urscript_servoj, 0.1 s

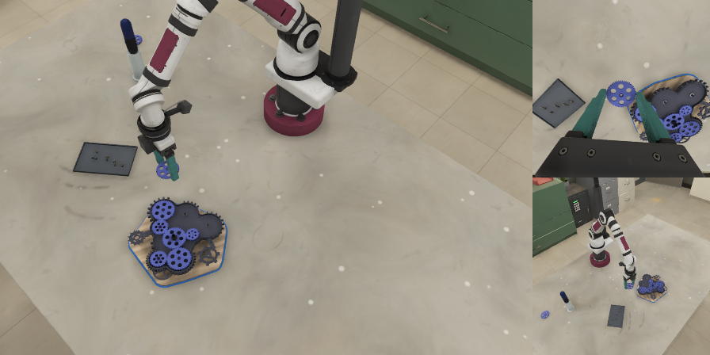R joints 8 35 104 -14 49 -13, 398 -62 85, -1 -1 -100, 13 99 -1, 55. Camera 731 574 1024, -42 -39 -82, -68 73 0
servoj([0.1452, 0.6110, 1.8085, -0.2427, 0.8476, -0.2200])
rq_move(80)

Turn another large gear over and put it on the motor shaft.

servoj([0.0750, 0.6383, 1.7632, -0.2305, 0.8687, -0.5172])
rq_move(91)
